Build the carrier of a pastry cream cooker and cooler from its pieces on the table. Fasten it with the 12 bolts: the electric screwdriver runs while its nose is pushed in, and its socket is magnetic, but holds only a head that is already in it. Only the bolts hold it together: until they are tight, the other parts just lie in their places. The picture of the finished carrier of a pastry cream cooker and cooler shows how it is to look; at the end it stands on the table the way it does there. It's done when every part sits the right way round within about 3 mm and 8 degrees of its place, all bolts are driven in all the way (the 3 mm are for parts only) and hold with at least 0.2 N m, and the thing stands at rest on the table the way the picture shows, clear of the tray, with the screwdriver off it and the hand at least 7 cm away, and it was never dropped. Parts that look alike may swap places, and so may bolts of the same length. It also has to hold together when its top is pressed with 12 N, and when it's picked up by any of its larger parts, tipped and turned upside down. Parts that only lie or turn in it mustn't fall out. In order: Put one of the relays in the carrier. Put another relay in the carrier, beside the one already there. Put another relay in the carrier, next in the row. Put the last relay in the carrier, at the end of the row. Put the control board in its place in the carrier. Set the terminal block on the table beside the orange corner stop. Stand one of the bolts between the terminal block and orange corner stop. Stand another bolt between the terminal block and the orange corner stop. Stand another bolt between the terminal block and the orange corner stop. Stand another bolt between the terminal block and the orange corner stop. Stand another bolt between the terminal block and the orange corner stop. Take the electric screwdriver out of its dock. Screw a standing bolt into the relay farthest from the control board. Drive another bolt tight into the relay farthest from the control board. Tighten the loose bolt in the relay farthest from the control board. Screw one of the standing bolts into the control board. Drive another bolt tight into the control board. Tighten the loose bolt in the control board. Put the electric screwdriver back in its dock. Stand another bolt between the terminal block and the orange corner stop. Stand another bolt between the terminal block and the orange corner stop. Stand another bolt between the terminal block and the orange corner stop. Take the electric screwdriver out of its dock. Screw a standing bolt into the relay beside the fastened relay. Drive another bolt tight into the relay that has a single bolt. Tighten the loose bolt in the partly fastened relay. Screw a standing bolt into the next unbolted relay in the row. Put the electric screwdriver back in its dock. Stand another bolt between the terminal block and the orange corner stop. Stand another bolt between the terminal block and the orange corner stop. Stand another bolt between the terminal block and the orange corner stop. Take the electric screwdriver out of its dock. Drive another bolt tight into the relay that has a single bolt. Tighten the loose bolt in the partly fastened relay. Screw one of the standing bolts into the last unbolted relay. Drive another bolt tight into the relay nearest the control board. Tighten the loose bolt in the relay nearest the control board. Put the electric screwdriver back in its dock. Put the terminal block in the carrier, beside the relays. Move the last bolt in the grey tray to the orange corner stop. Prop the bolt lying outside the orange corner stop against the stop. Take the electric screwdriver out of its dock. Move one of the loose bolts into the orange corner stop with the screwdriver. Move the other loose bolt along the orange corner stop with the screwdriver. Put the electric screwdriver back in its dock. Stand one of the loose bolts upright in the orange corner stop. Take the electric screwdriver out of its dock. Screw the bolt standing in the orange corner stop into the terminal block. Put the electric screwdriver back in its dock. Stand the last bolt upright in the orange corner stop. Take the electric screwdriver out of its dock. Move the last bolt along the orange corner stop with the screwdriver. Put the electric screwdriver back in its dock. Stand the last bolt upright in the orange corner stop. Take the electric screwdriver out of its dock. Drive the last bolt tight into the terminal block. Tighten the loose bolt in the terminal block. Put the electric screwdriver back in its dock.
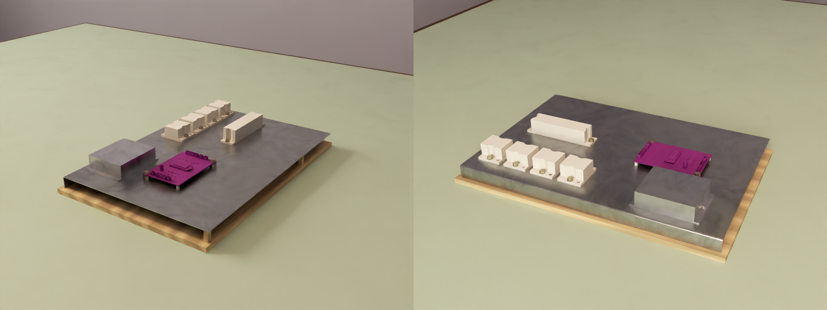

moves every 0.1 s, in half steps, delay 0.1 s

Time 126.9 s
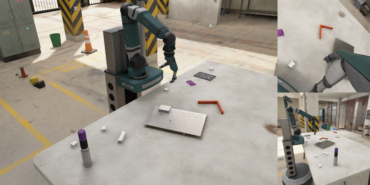C527 R540646594458582540559557443096t515488623i521606624m504606625e482554644

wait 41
R500498500
R500492500e500492500
R500480500e500480500
R500470500e500468500
R500462500e501458498
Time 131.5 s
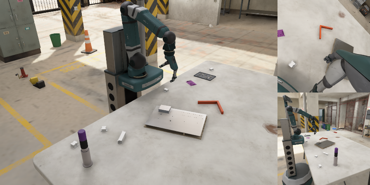C527 R540642594459582540559557443096t515488623i521606624m504606625e482551644

R500454500e501450498
R500444500e500442500
R500438500e500434500
R500434500e503424499
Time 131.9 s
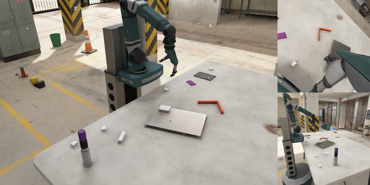C527 R540631594458582540559558444096t515488623i521606624m504606625e482541645

R500430500e504410497
R497428501e505398496
R497428501e508386493
R499430502e509376491
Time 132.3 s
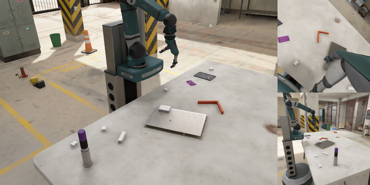C527 R540616594458581540559558444096t515488623i521606624m504606625e481531645

R499432502e510366489
R497436501e512360490
R496444503e512358490
R496452503e510358489
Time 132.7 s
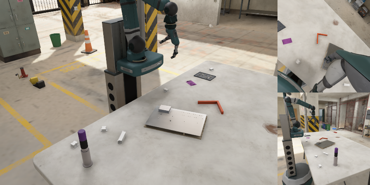C527 R540603594457581541558559444096t515488623i521606624m504606625e481524645

R496460503e510364489
R496468503e510374489
R496480503e510388489
R498492504e509408491
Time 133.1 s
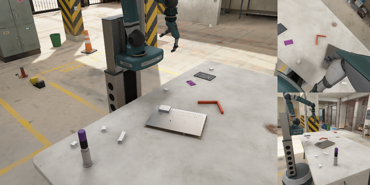C527 R540594593457581541559559444096t515488623i521606624m504606625e481511645

R498498504e509428491
Re505450494
hold
hold
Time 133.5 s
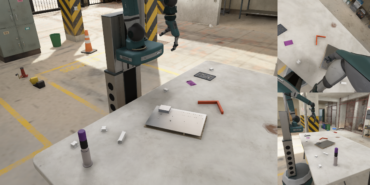C527 R540593594458582540559558444096t515488623i521606624m504606625e482503644

hold
hold
hold
hold
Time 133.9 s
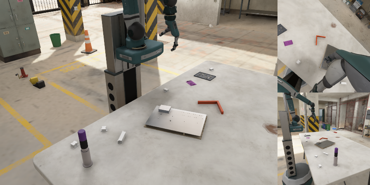C527 R540593594458582540559557443096t515488623i521606624m504606625e482502644

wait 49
Ri499500500m500490500
Ri497500500m500466493
Ri495500500m501445471
Ri495500500m502449457
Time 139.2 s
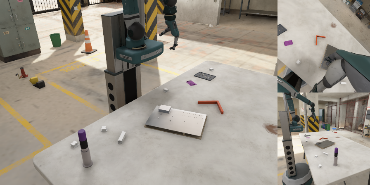C527 R540593594458582540559557443092t515488623i519606624m504584623e482502644

Rm502471460
hold
Rm500498491
Rm500499494
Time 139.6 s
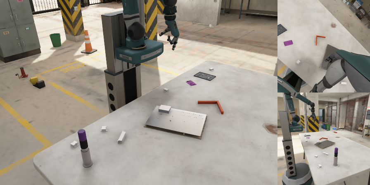C527 R540593594458582540559557443072t515488623i515605624m506544579e482502644

Rm500500496
hold
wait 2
R506504501498500499500t500508502i500486502
R526520502496500495500t500512502i500483502
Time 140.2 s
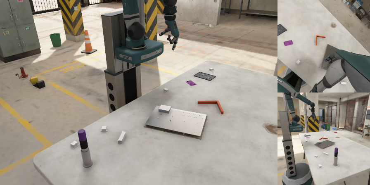C527 R540593594458582540559557443072t515488623i515605624m506544574e482502644

R547536504493502492500i500484501
R565548509493502487500t500511500i500489500
R574554514490504484500t500509500i500489500
R578556520491504482500t500508499i500489500
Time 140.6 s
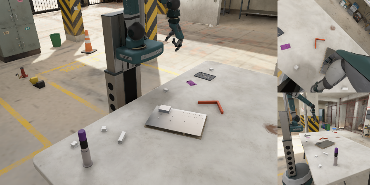C527 R551602595465586536562551440048t515502625i515586626m506544574e488501637

R578556523494504481500t500509500i500489500
R577556524494504481500t500510500i500495500
R578556527495504479500t500510500i500494500
R580556533498506478500t500509500
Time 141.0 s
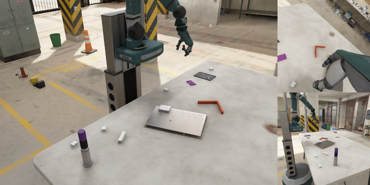C527 R566613598475591533566541437033t515511625i515575626m506544574e496501632

R581556535499506479500t500499500
R577554538500506478500t501508499i501488498m500500499
R575554541502504479500t501520495i502479494m500500497
R574554545504504479500t502528493i503475491
